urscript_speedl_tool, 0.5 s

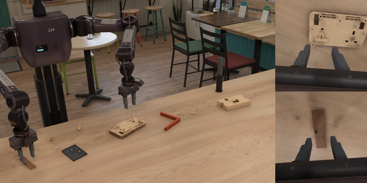R -551 856 1236, -1 100 0, 69 0 72, 40. L -84 782 1574, 1 100 0, -70 1 -71, 47. Base. Camera 1662, -2 41 91, 100 5 0

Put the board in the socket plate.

speedl(in_tool([-0.001, -0.001, 0.014, 0.00, 0.00, 0.00]), a=5) # right
rq_move(161) # right
speedl(in_tool([-0.002, 0.001, -0.001, 0.00, 0.00, 0.00]), a=5) # left
rq_move(146) # left
set_base([0.000, 0.000, 0.000])
